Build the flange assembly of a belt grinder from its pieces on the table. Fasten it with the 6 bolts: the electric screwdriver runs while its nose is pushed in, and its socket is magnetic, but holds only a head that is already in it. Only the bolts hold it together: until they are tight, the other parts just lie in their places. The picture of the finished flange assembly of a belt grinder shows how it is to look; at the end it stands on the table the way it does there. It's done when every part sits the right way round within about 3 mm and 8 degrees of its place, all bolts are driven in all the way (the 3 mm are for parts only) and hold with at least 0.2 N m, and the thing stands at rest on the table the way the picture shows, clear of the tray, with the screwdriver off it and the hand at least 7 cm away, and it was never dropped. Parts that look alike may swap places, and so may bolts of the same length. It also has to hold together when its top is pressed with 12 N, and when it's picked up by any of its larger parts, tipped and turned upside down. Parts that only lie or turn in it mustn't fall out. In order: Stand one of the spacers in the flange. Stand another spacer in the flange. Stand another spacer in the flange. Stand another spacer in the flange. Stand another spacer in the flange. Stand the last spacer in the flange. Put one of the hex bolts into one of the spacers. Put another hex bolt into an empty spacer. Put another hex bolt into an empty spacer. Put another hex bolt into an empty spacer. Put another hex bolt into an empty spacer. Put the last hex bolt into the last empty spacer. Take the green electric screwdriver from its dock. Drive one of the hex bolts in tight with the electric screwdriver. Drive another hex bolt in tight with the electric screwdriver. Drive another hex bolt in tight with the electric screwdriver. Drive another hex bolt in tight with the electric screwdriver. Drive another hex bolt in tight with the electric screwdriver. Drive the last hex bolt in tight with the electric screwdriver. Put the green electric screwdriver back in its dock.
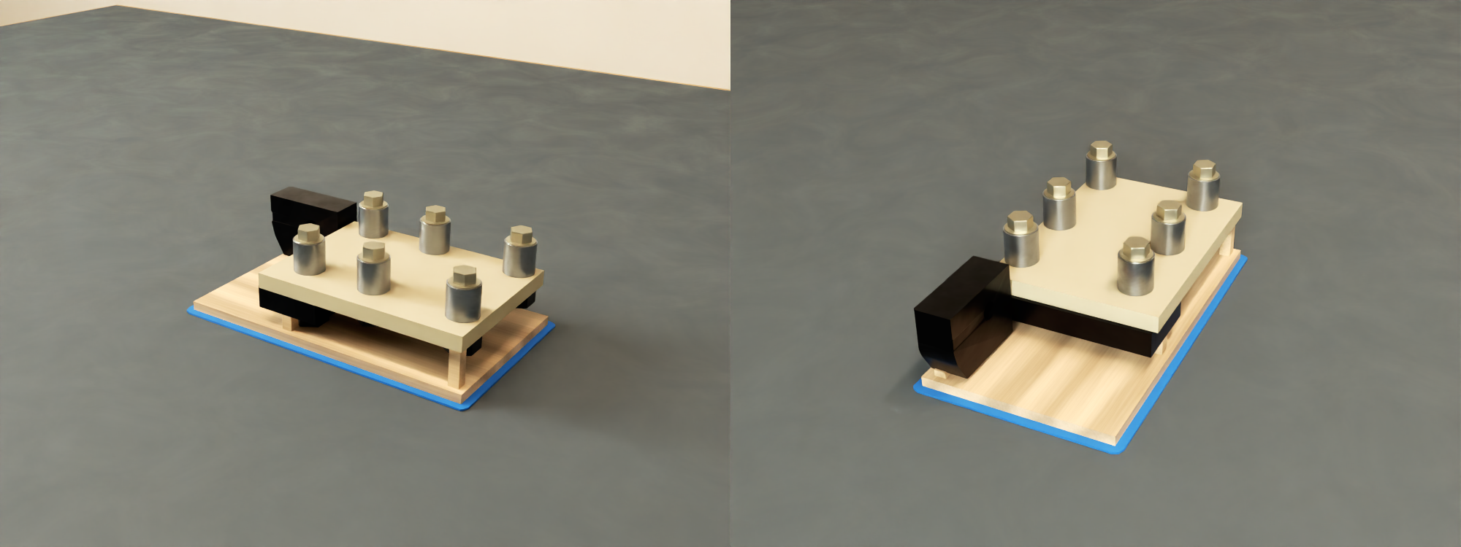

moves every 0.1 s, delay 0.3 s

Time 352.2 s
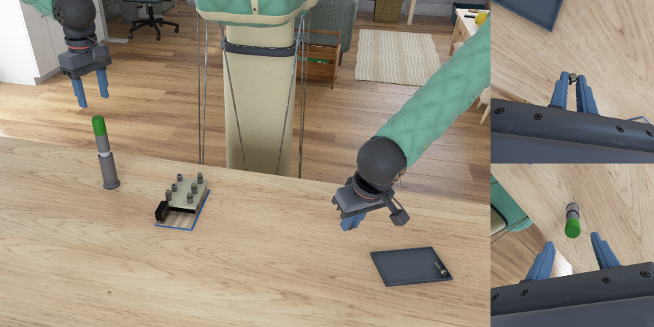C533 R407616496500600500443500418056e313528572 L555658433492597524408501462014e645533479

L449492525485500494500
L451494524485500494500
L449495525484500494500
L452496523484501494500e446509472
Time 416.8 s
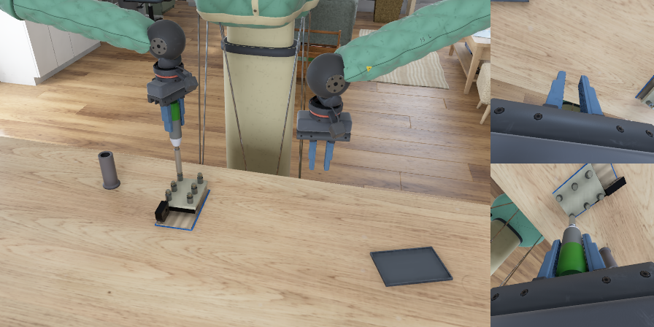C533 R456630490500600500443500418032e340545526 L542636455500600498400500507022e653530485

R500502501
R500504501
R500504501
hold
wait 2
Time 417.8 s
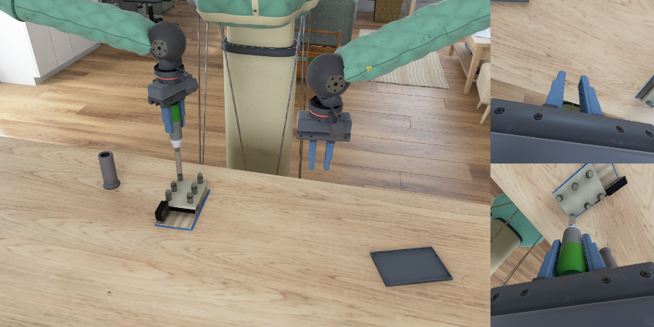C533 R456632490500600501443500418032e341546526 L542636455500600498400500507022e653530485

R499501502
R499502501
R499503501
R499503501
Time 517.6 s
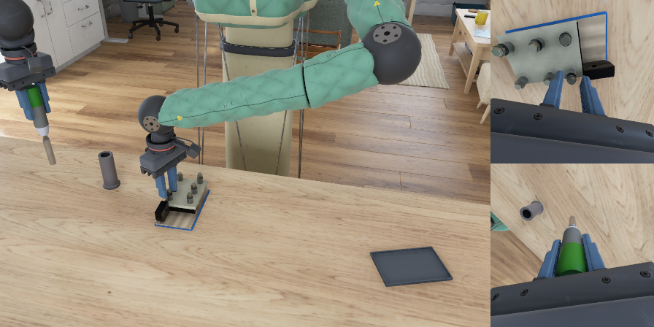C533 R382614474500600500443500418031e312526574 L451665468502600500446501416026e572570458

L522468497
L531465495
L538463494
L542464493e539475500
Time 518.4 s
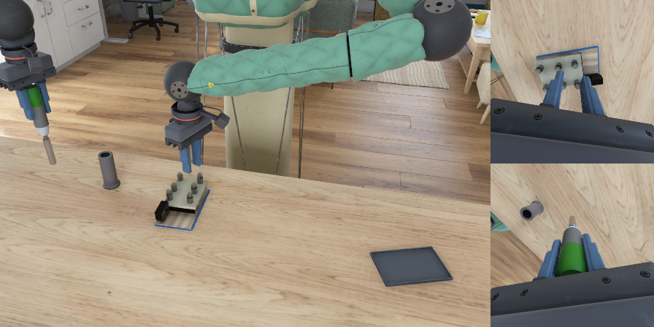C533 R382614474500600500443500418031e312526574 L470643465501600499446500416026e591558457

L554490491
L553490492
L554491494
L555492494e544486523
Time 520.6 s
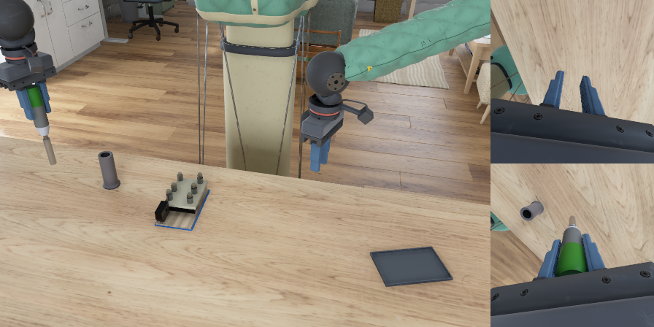C533 R382614474500600500443500418031e312526574 L541635454502600500446501416026e656538489

R548494499
R553496499
R556499499
R556501498e521507453
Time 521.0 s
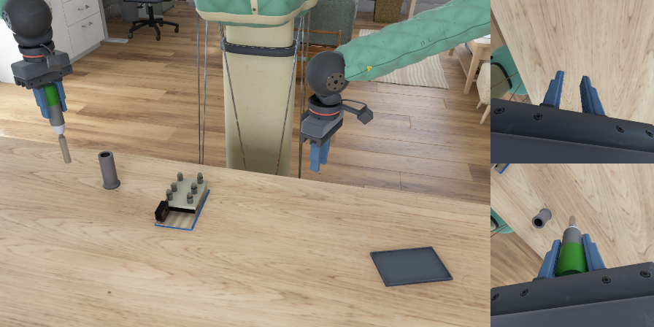C533 R394613474500600500443500418031e314526568 L540635454502600500446501416026e655538489

R554501497 Le496501496
R554499496
R552502495
R550512496
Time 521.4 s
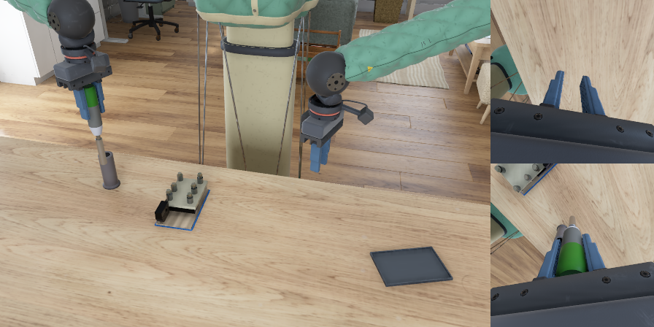C533 R417613473500600500443500418031e320529553 L541635454501600500446501416026e656538489

R545519496
R539523497
R531521500
R522516502
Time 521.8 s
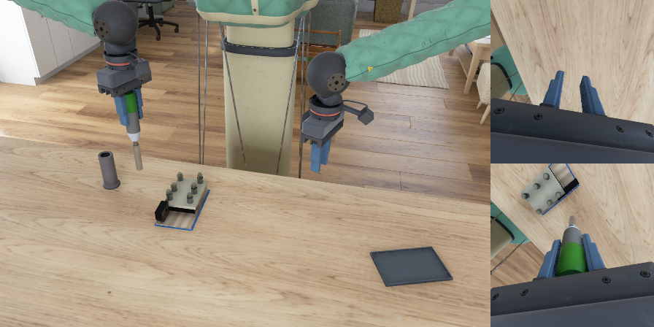C533 R438617471500600500443500418031e331533535 L541635454501600500446501416026e655538489

R512509502
R505504501
R501500501
R500499501
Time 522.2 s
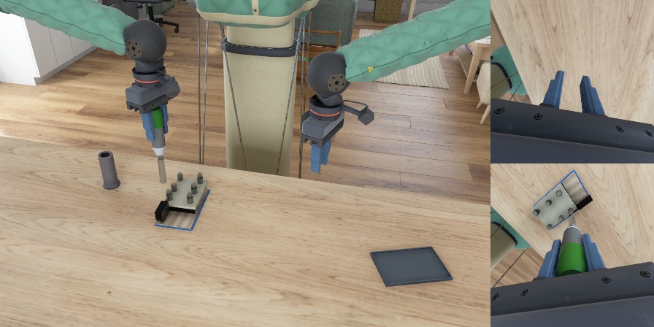C533 R450626470500600500443500418031e340540525 L541635454501600500446501416026e655538489

hold
hold
hold
hold
hold
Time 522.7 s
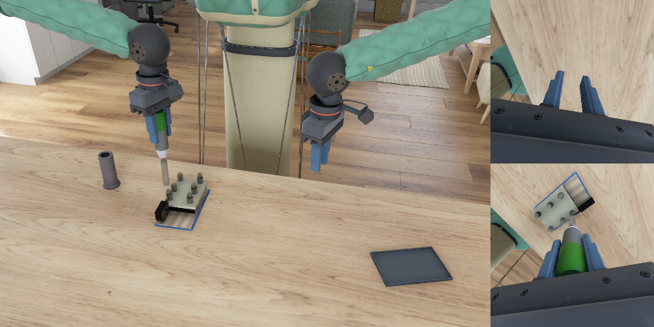C533 R451627470500600500443500418031e341541524 L541635454501600500446501416026e655538489

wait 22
R500499501
R501501499
R502503498
R501503499
R501503500
R500502501
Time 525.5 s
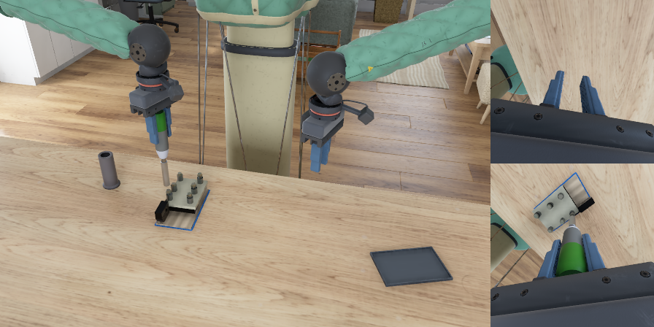C533 R452627469500600500443500418031e342542523 L541635454501600500446501416026e655538489

R500501502
hold
R500500502
hold
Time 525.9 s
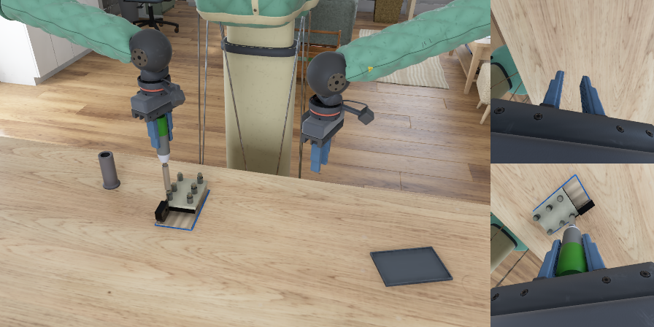C533 R452629469500600500443500418031e343543523 L541635454501600500446501416026e655538489

R500500502
hold
R499500502
R499501502
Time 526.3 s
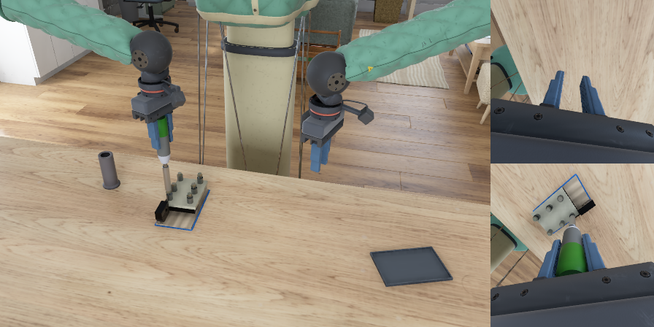C533 R452630469500600500443500418031e343543523 L541635454501600500446501416026e655538489

hold
hold
hold
hold
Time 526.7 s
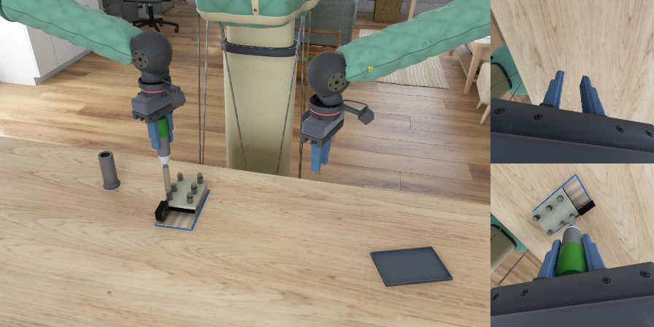C533 R452630469500600500443500418031e343543523 L541635454501600500446501416026e655538489

hold
R500501502e504500495
R500503502
R500504502
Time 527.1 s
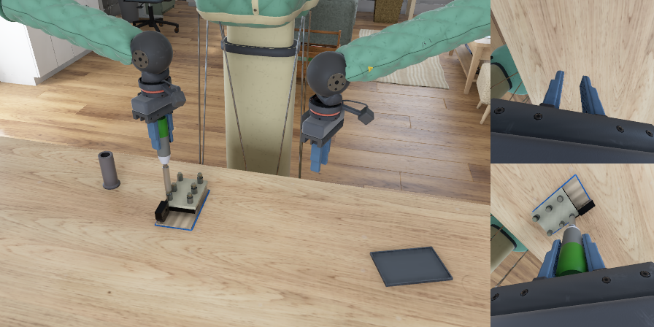C533 R452630469500600499443500418031e343543523 L541635454501600500446501416026e655538489

R499504502
hold
hold
hold
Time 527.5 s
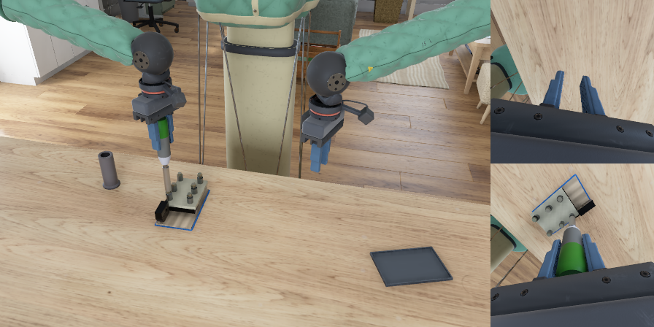C533 R452631469500600499443499418031e343543522 L541635454501600500446501416026e655538489

hold
R500499502
R500498502
hold
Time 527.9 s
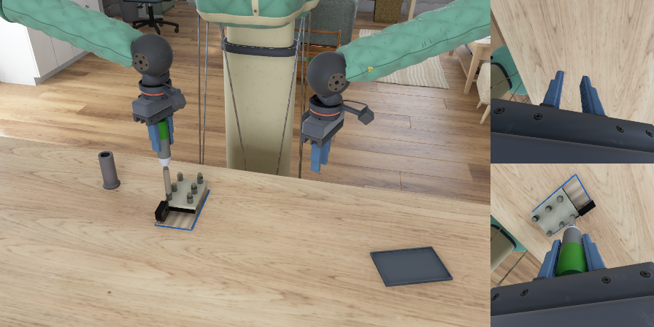C533 R452632469500600499443500418031e343543522 L541635454501600500446501416026e655538489

R499500501
R499501501
R499502502
R499503502
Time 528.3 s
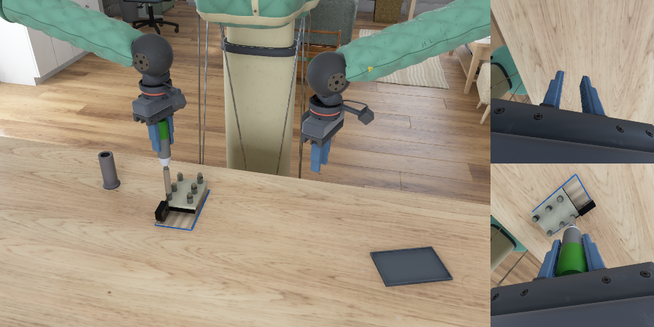C533 R452632469500600500443500418031e343543522 L541635454501600500446501416026e656538489

R499503502
R499503502
R498503502
hold
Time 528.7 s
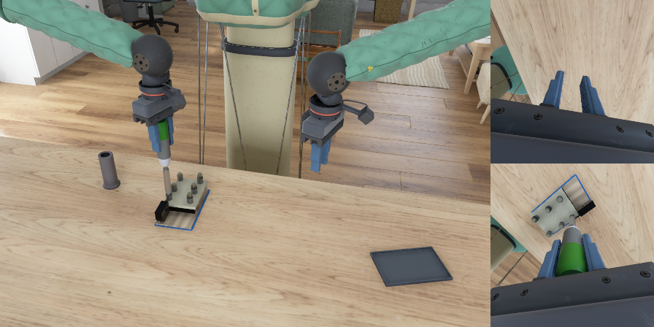C533 R452632469500600499443500418031e343544522 L541635454501600500446501416026e656538489

hold
R499503502
hold
R499503502
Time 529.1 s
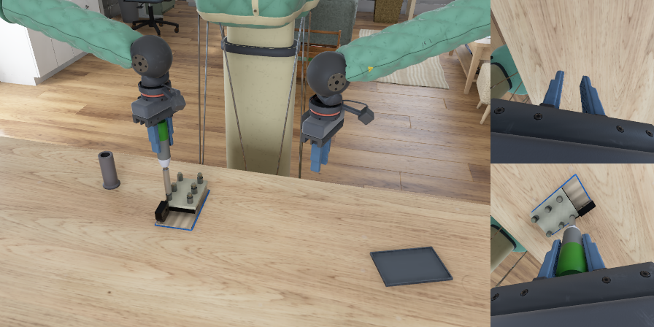C533 R452632469501600500444500417031e343544523 L541635454501600500446501416026e655538489

R499503502
R499504502
hold
hold
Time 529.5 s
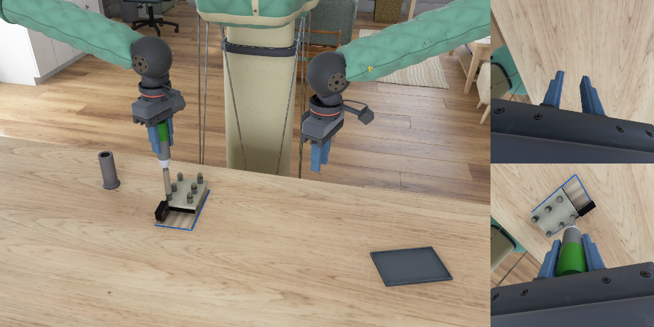C533 R452633469501600500444500417031e343544523 L541635454501600500446501416026e655538489

R499503501
hold
hold
R499503502
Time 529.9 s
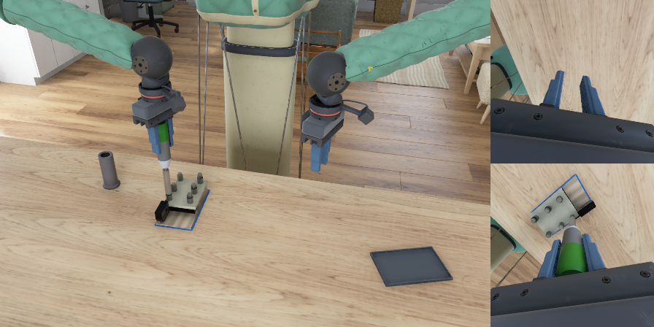C533 R452633469500600500444500417031e343544523 L541635454501600500446501416026e655538489

hold
R499503502
R499503502
R499504502
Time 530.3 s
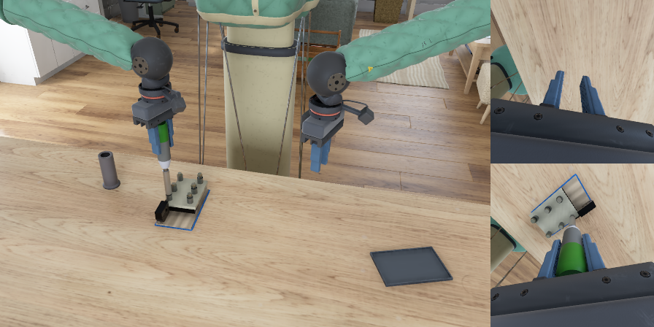C533 R452633469500600500444500417031e343544522 L541635454501600500446501416026e655538489

hold
R499504502
hold
R499504502
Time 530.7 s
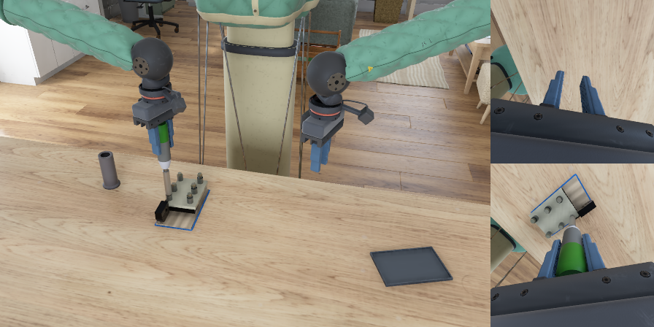C533 R452634469500600500444500417031e343545522 L541635454501600500446501416026e655538489

R499504502
R499498501500500500500
R499498502
hold
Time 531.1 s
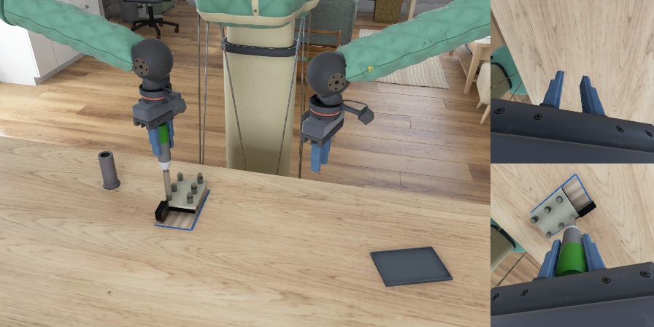C533 R452634469500600500444500417031e343545522 L541635454501600500446501416026e655538489

hold
hold
hold
hold
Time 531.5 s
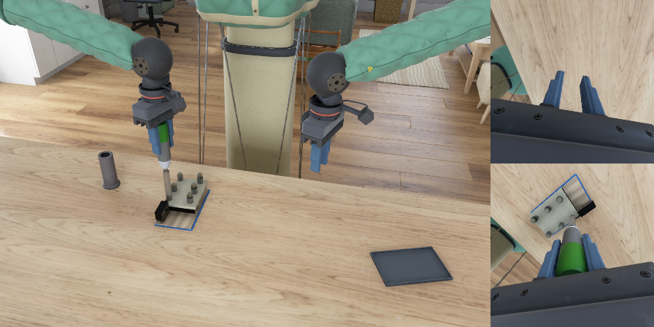C533 R452634469500600499444500417031e343545523 L541635454501600500446501416026e655538489

hold
hold
hold
hold
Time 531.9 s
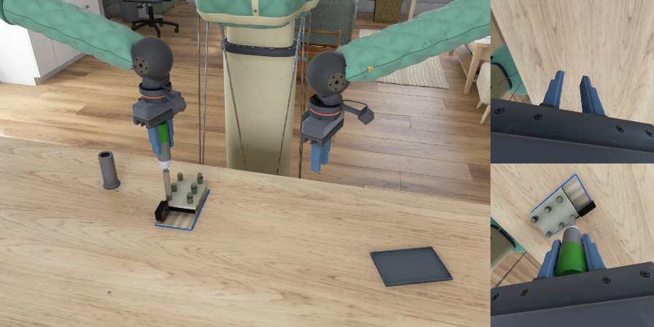C533 R452633469500600499444500417031e343545523 L541635454501600500446501416026e656538489

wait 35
R499500502
R499498502
R499494502501501500500
R501490502
R505485502
R513484502
R520486500
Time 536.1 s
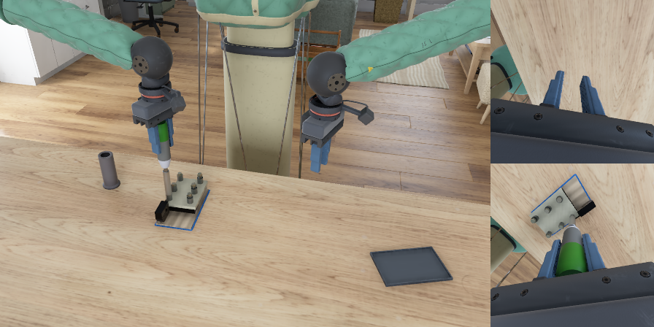C533 R452633469500600500443500418031e343544523 L541635454501600500446501416026e656538489

R524490499
R523494498
R515497499
R507498500
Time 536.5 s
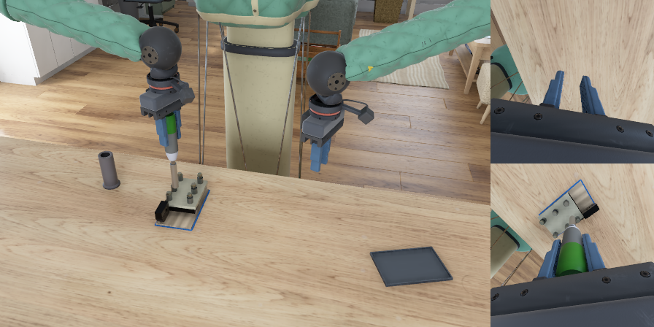C533 R458627469500600500443500418031e346543519 L541635454501600500446500416026e656538489

R502498502
R500498502
hold
hold
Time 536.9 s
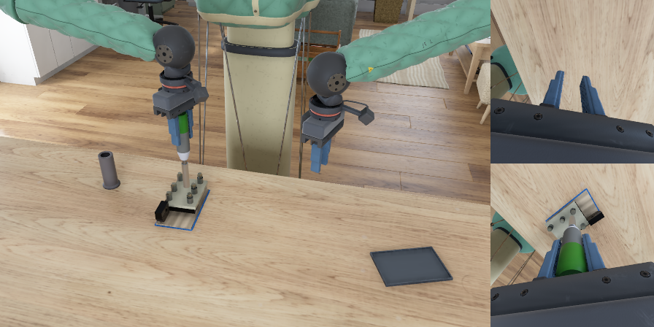C533 R464627468500600501443500418031e350544515 L541635454501600500446501416026e655538489

hold
hold
hold
hold
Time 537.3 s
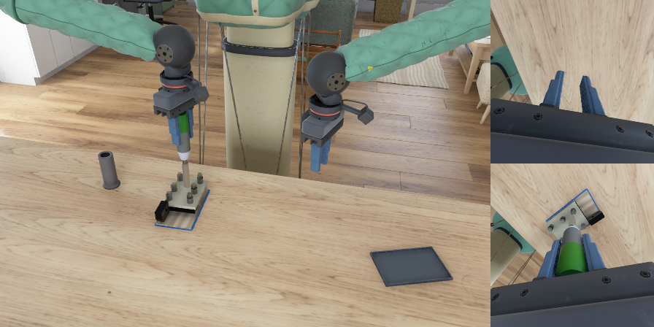C533 R464627468500600500443500418031e351544515 L541635454501600500446501416026e656538489

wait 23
R500498497501500500500
R502500492502499499500
R502502490502499499500
R502503493502500500500
